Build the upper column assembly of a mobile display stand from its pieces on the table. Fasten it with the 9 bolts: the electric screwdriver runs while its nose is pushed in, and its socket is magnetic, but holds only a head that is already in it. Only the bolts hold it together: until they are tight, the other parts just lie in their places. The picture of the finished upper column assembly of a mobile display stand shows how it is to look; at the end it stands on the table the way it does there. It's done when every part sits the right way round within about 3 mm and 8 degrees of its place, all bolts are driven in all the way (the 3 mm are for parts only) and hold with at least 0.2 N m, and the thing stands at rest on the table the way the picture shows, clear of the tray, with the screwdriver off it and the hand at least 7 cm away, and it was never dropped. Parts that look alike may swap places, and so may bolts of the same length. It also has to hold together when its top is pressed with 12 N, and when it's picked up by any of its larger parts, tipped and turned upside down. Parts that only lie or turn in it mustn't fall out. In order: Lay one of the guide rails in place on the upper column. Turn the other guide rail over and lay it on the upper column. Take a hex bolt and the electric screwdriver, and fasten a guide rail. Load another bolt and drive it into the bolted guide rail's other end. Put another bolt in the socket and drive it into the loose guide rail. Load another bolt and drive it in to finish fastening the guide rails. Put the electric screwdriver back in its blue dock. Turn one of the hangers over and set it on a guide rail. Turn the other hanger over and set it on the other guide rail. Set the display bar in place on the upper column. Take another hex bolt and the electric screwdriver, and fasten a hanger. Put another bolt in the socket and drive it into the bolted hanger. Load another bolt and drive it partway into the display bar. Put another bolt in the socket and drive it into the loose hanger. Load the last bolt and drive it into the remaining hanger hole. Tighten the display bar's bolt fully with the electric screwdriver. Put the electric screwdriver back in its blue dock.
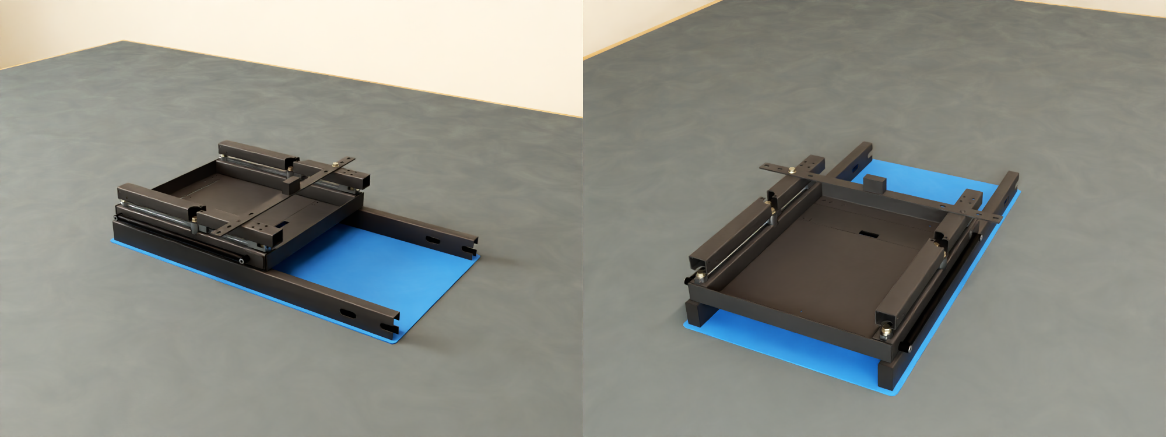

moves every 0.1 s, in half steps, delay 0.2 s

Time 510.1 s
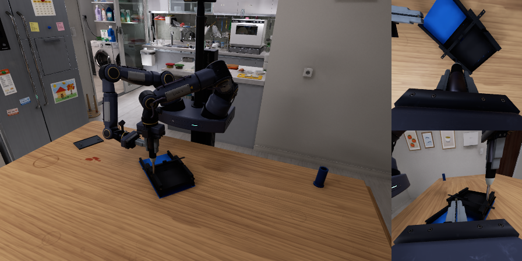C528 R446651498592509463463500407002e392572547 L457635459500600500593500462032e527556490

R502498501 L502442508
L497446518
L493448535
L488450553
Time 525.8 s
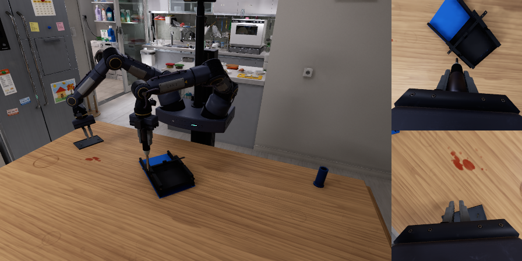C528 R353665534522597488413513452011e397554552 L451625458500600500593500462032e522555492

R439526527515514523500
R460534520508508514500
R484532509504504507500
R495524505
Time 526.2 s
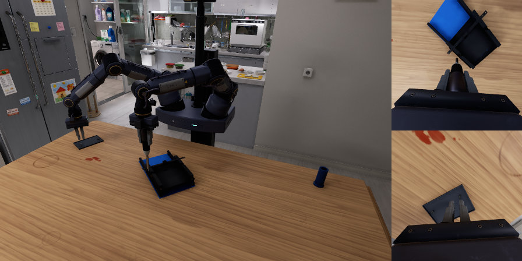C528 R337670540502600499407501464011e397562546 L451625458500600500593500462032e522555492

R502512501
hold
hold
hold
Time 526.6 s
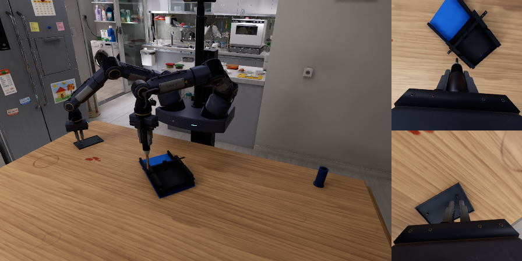C528 R336674540500600500406500465011e396565546 L451625458500600500593500462032e522555492

hold
R502498501
hold
hold
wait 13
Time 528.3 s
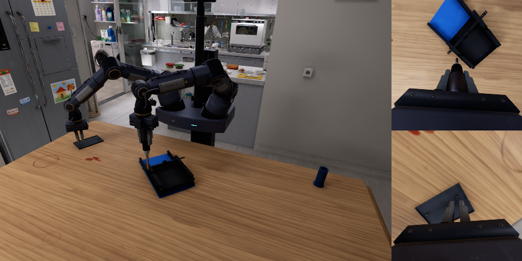C528 R336674540500600500406500465011e396565546 L451625458500600500593500462032e522555492

hold
hold
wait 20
L505498505
L513500509
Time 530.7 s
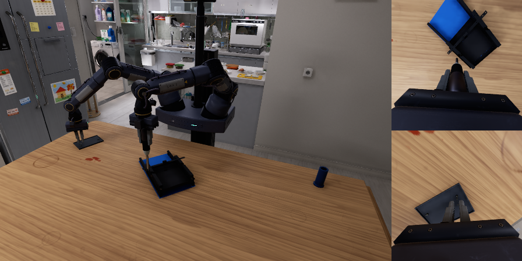C528 R336674540500600500406500465011e396565546 L451625458500600500593500462032e522555492

L520506511
L521512509
L514518506
L507520504
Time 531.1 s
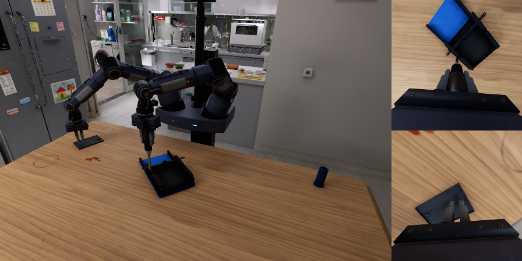C528 R336674540500600500406500465011e396565546 L454627460500600499593500462032e524553492

L503518503
L502510501
L502504501
hold
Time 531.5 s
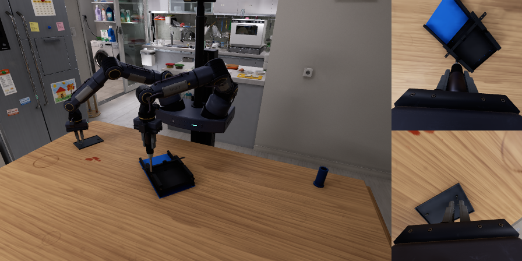C528 R336674540500600500406500465011e396565546 L455631460500600500593500462032e525554492

L504500501
L502500499
L502500499
L501500502
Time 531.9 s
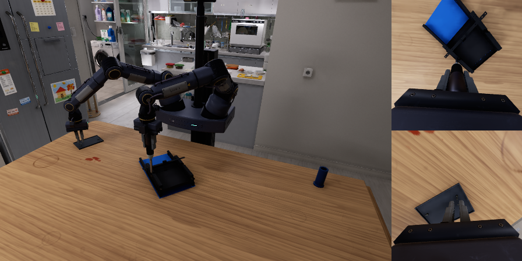C528 R336674540500600500406500465011e396565546 L455632460500600500593500462032e525555491

L502500501
hold
hold
hold
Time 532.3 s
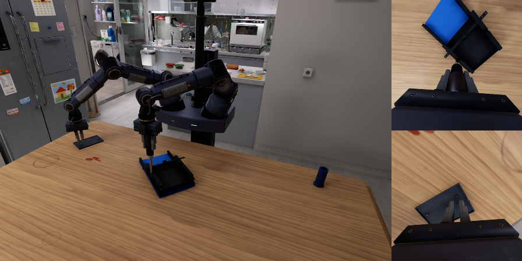C528 R336674540500600500406500465011e396565546 L455633460500600500593500462032e525555491

hold
hold
hold
hold
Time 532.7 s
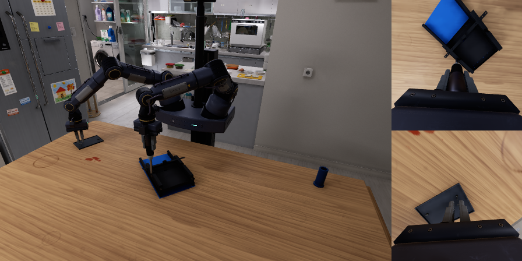C528 R336674540500600500406500465011e396565546 L455633460500600500593500462032e525555491

hold
hold
hold
hold
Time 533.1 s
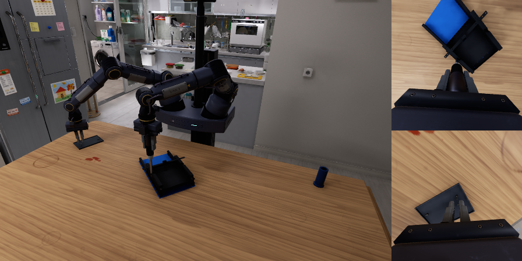C528 R336674540500600500406500465011e396565546 L455633460500600500593500462032e525555491

hold
hold
L502498501
L503500503
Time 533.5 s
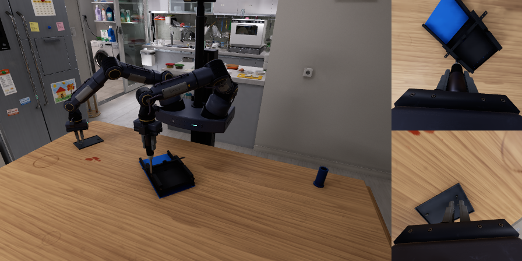C528 R336674540500600500406500465011e396565546 L455633460500600500593500462032e525555491

hold
L505500503
L502500501
hold
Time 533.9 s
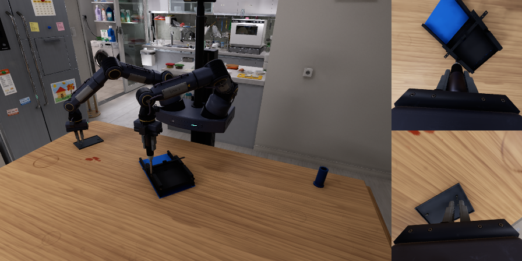C528 R336674540500600500406500465011e396565546 L455633460500600499593500462032e525555491

hold
L503498503
hold
hold
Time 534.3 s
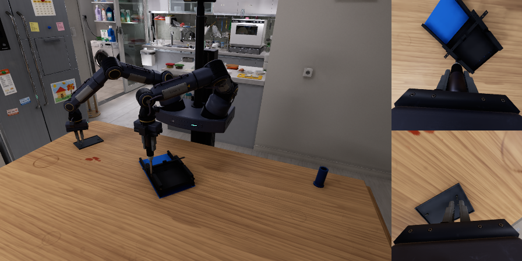C528 R336674540500600500406500465011e396565546 L455634460500600499593499462032e525555491

hold
L502498501
hold
hold
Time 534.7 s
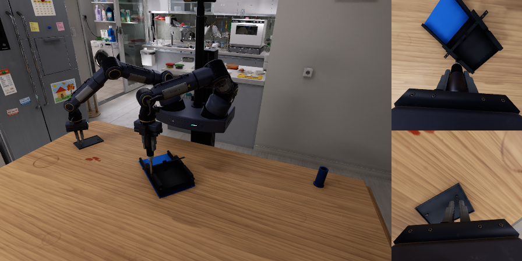C528 R336674540500600500406500465011e396565546 L455634460500600499593499462032e525555491

hold
hold
hold
hold
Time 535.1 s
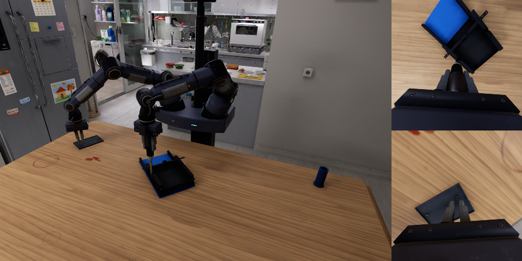C528 R336674540500600500406500465011e396565546 L455634460500600499593499462032e525555491

hold
L502500501
L503504503
hold
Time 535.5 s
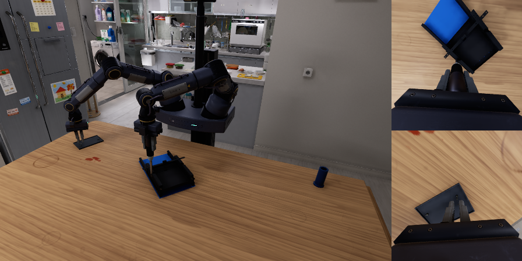C528 R336674540500600500406500465011e396565546 L455634460500600499593499462032e525555491

L503506503
L504506501502500501500
hold
hold
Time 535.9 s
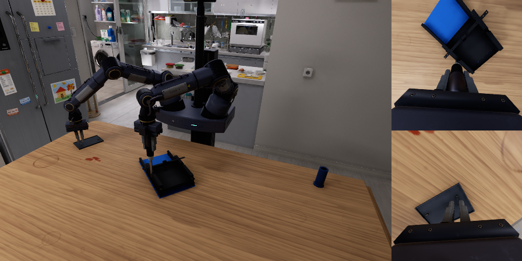C528 R336674540500600500406500465011e396565546 L455634460500600499593499462032e525555491

L503506503
hold
hold
L503506503
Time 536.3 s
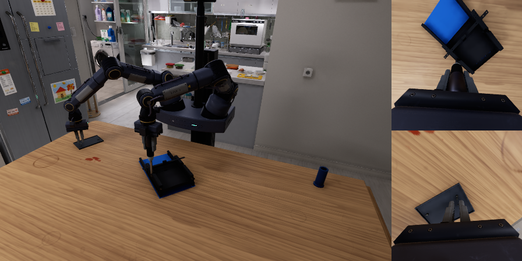C528 R336674540500600500406500465011e396565546 L455634460500600499593500462032e525555491

hold
hold
L502506501
hold
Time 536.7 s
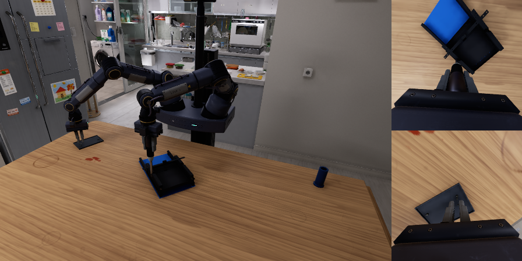C528 R336674540500600500406500465011e396565546 L455634460500600499593500462032e525555491

hold
L503506503
hold
hold
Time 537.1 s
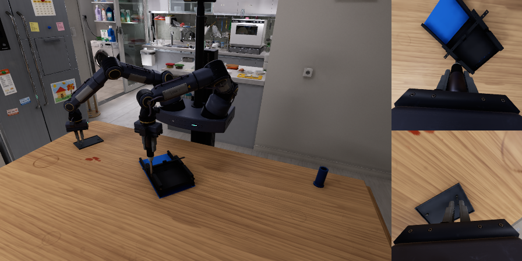C528 R336674540500600500406500465011e396565546 L455635460500600499593500462032e525556491

hold
L503506503
hold
L503508503
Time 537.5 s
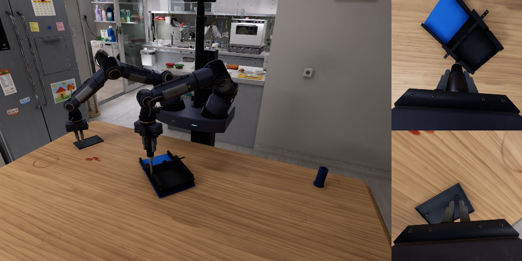C528 R336674540500600500406500465011e396565546 L455635460500600499593500462032e525556491

hold
hold
hold
hold
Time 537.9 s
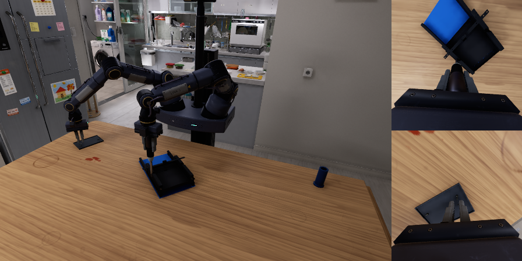C528 R336674540500600500406500465011e396565546 L455635460500600499593500462032e525556491

hold
hold
hold
hold
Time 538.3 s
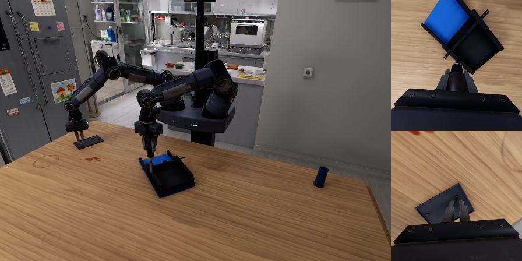C528 R336674540500600500406500465011e396565546 L455635460500600499593500462032e525556491

hold
L502508501
hold
hold
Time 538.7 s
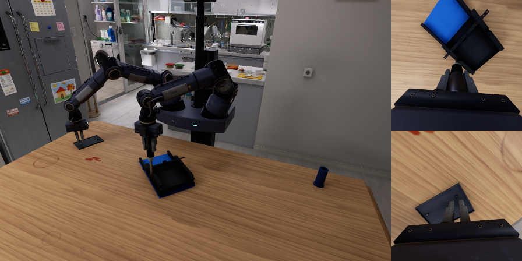C528 R336674540500600500406500465011e396565546 L455635460500600499593500462032e525556491

L503506503
hold
hold
hold
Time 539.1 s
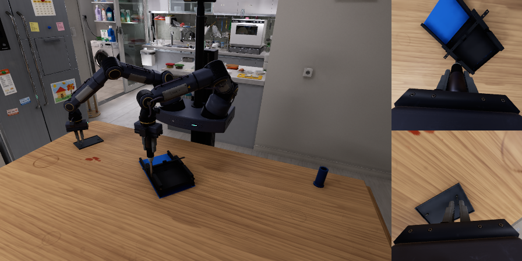C528 R336674540500600500406500465011e396565546 L455635460500600499593500462032e525556491

hold
hold
L503508503
hold
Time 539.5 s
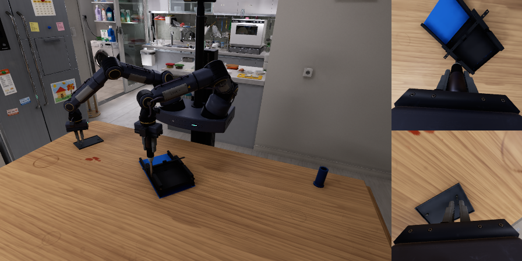C528 R336674540500600500406500465011e396565546 L455635460500600499593500462032e525556491

hold
hold
hold
hold
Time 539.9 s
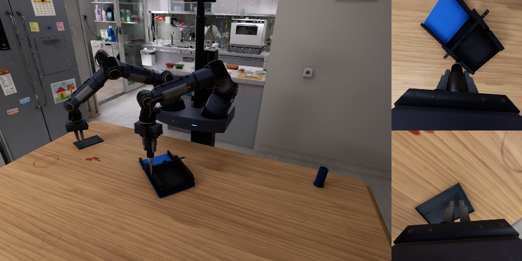C528 R336674540500600500406500465011e396565546 L455635460500600499593500462032e525556491

hold
hold
hold
hold
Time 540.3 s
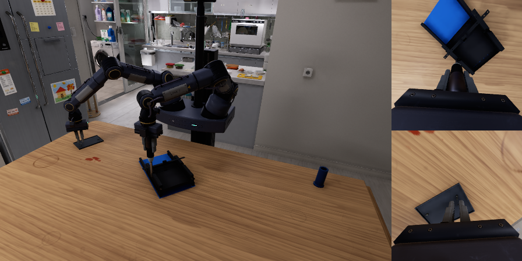C528 R336674540500600500406500465011e396565546 L455635460500600499593500463032e525556491

hold
hold
hold
hold
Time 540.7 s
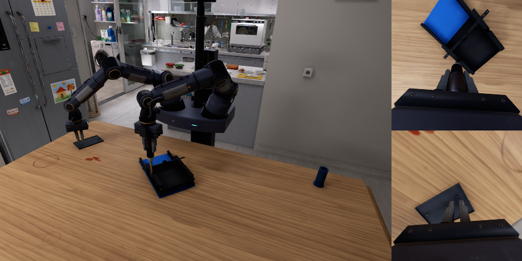C528 R336674540500600500406500465011e396565546 L455635460500600499593500462032e525556491

hold
hold
hold
hold
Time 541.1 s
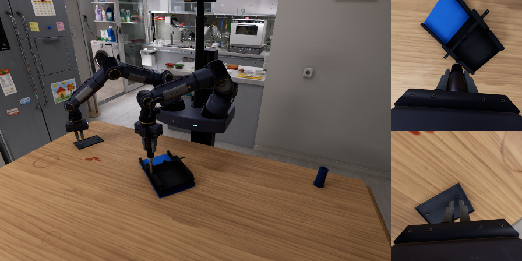C528 R336674540500600500406500465011e396565546 L455635460500600499593500462032e525556491

hold
hold
hold
R501502498
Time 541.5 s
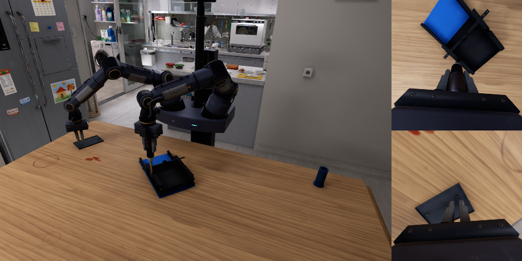C528 R336674540500600500406500465011e396565546 L455635460500600499593500462032e525556491

R500506494
R502512491
R502516491
R503516495
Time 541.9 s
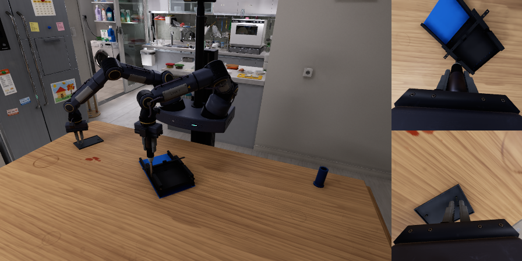C528 R335675539500600500406500465011e396566545 L455635460500600499593500462032e525556491

R503514497
R502508499
hold
R502500501
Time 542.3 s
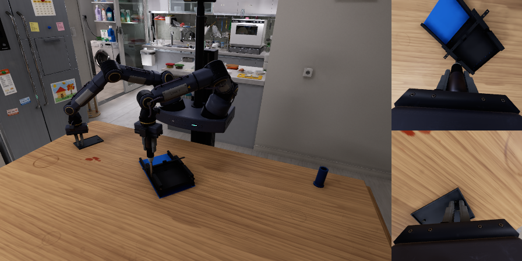C528 R336678538500600500406500465011e395569545 L455635460500600499593500462032e525556491

R502498501500500500489
hold
hold
hold
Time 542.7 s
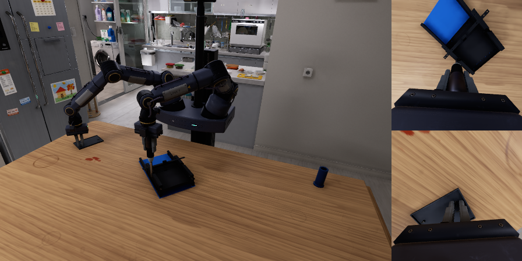C528 R336679538500600500406500465011e395569544 L455635460500600499593500462032e525556491

hold
R504498499
R505498496
hold
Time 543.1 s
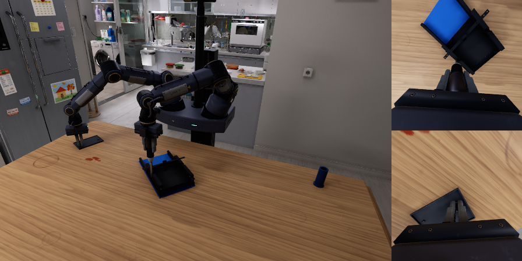C528 R336679538500600500406500465006e395569545 L455635460500600499593500462032e525556491

R503498497501500502515
R502498499501500502505
hold
hold
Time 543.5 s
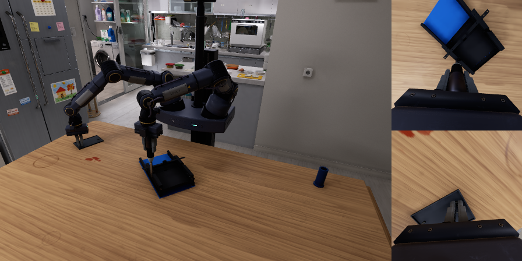C528 R336679537500600500406500465006e396569544 L455635460500600499593500462032e525556491

hold
hold
hold
R500498506
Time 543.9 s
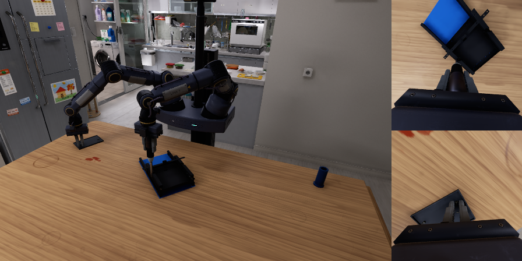C528 R336679537500600500406500465011e396569544 L455635460500600499593500462032e525556491

R497498513
R497498513
hold
hold
